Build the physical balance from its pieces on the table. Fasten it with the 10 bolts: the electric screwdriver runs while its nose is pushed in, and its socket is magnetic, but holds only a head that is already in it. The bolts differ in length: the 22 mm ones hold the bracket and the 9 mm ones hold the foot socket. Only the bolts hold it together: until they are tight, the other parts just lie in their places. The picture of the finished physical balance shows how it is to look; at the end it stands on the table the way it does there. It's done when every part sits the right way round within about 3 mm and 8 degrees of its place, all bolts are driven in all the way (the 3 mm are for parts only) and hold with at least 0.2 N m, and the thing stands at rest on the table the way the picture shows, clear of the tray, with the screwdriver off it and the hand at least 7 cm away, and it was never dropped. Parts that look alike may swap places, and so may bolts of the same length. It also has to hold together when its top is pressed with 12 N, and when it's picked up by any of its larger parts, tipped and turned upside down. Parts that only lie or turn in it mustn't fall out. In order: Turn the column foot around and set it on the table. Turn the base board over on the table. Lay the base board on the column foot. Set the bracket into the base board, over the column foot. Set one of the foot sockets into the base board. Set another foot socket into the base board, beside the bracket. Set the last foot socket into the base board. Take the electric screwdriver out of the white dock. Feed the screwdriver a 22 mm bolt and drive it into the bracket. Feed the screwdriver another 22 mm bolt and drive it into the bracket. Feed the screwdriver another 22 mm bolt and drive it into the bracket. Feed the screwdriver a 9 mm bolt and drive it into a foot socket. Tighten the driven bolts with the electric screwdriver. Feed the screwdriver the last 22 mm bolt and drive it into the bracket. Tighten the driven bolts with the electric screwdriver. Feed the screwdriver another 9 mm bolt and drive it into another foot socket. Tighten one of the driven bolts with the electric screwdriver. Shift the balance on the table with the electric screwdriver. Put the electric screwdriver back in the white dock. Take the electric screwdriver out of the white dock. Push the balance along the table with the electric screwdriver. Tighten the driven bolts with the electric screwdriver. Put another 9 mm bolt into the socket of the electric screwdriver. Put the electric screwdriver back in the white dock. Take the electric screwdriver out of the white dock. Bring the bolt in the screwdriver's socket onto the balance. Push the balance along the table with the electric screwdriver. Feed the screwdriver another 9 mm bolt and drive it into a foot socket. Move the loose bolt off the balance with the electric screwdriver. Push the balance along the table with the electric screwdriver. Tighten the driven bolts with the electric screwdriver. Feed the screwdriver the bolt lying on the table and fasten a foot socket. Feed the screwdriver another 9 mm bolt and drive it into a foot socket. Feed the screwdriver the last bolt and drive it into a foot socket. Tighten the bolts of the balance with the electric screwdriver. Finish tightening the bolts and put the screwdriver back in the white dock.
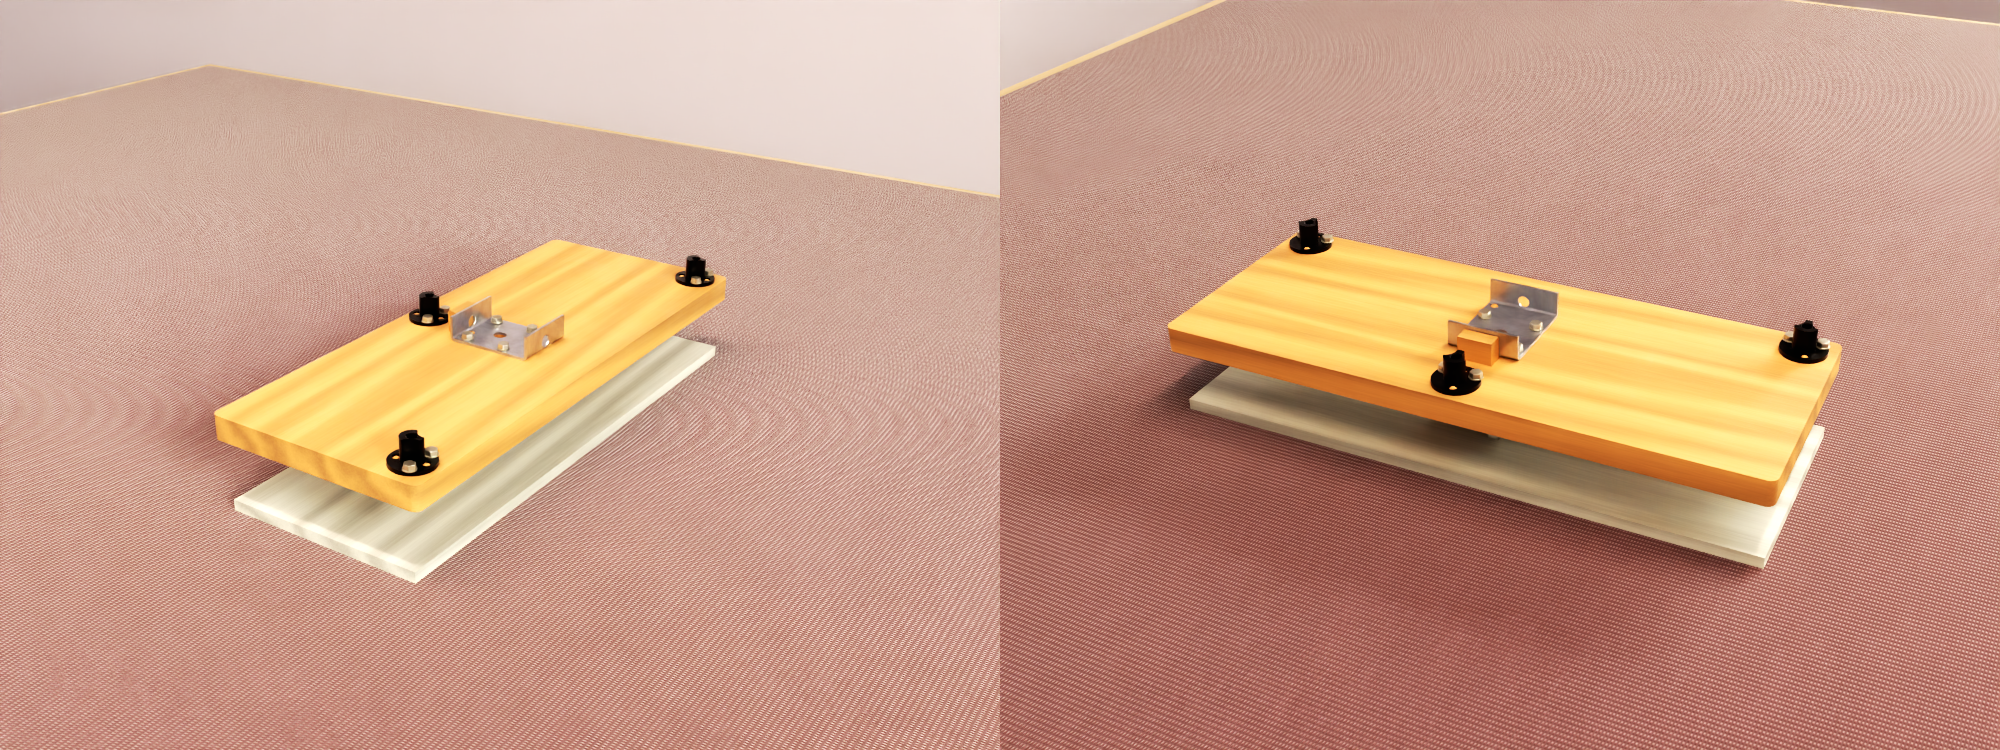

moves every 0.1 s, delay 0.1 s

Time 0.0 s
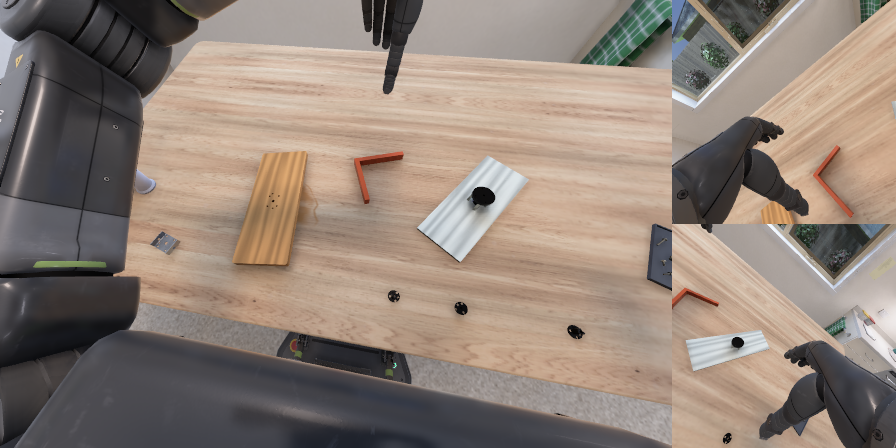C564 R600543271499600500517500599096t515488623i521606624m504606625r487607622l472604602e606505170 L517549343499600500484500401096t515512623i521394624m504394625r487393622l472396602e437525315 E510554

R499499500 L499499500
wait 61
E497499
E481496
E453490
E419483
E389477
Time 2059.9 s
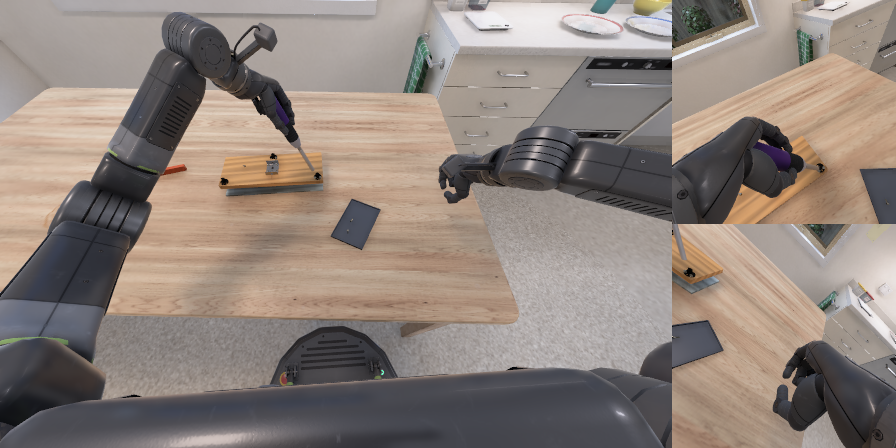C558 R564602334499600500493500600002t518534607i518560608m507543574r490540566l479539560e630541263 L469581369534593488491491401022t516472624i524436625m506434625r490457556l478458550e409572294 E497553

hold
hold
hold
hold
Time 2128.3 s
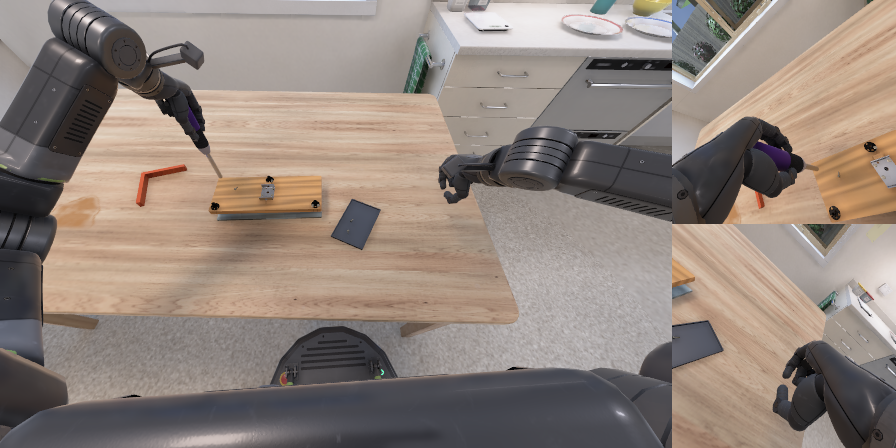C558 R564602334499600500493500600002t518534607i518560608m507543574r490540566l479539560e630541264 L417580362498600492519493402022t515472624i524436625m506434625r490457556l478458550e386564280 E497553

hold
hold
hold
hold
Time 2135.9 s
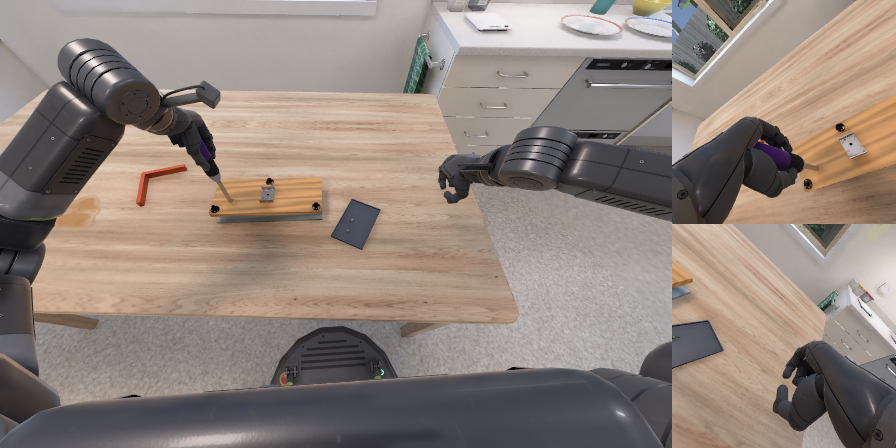C558 R567606338499600500495500600002t518534607i518560608m507543574r490540566l479539560e632546266 L430590349497600493517494402022t516472624i524436625m506434625r490457556l478458550e383573280 E497553

L500500489
L500500489
L500500489e494497494
L500500488
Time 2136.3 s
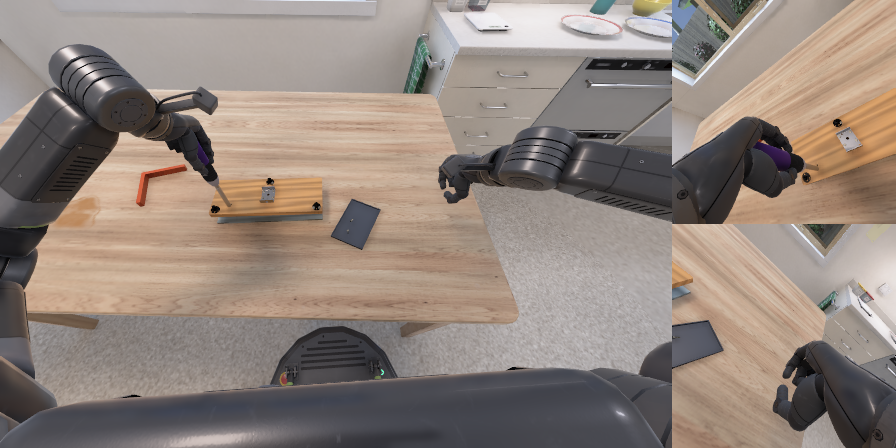C558 R567606338499600500495500600002t518534607i518560608m507543574r490540566l479539560e632546266 L430590346497600493517494402022t516472624i524436625m506434625r490457556l478458550e381574278 E497553

L500499486
L500498485
L500496486
L500490490
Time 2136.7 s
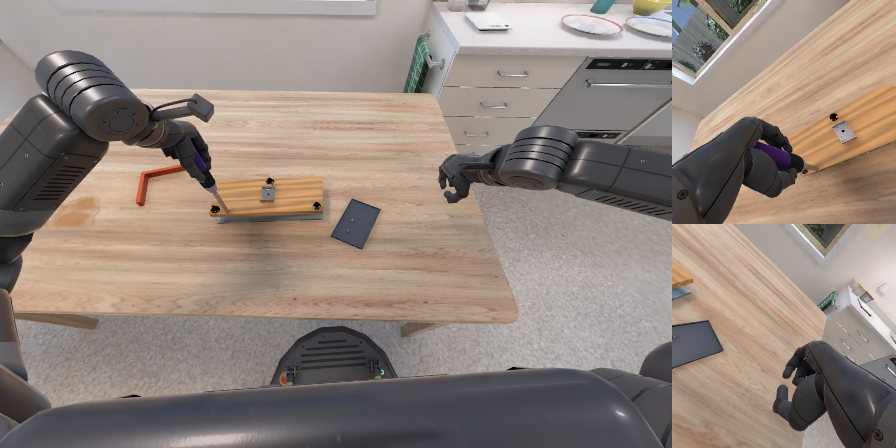C558 R564601334499600500493500600002t518534607i518560608m507543574r490540566l479539560e630541264 L427585334497600493519493402022t516473624i524436625m506434625r490457556l478458550e377568268 E497553

L499484496m500511495
L496485508
L493490519
L490494528
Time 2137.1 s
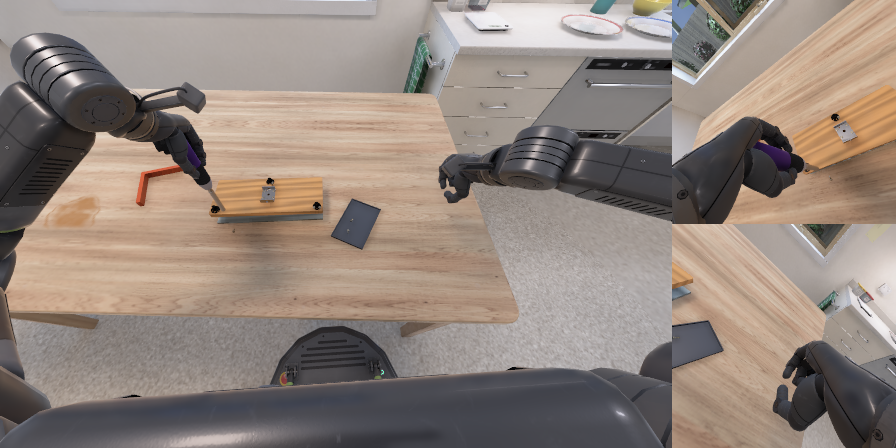C558 R564601334499600500493500600002t518534607i518560608m507543574r490540566l479539560e630541264 L426580334498600492519493402022t516473624i524436625m506434624r490457556l478458550e377566268 E497553

L489495531
L489497533
L489497533
L491498527
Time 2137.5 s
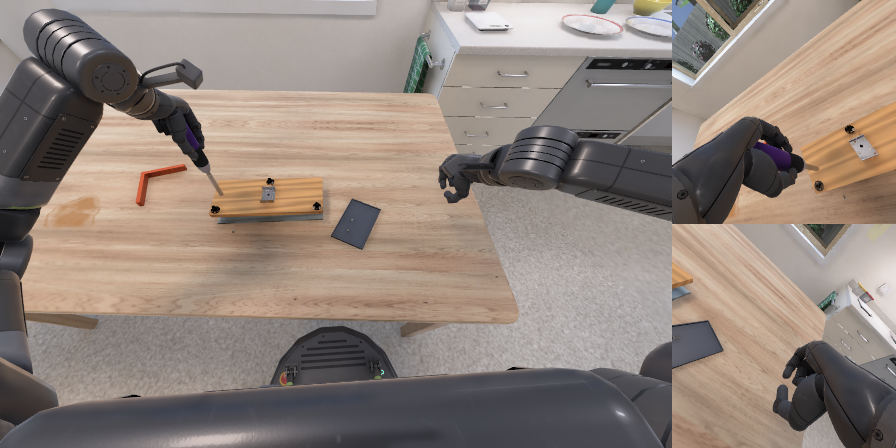C558 R564601334499600500493500600002t518534607i518560608m507543574r490540566l479539560e630541264 L422580347498600492519492402022t516473624i524436625m506434624r490457556l478458550e380565273 E497553

L493498519
L496498509
hold
Lt500479493
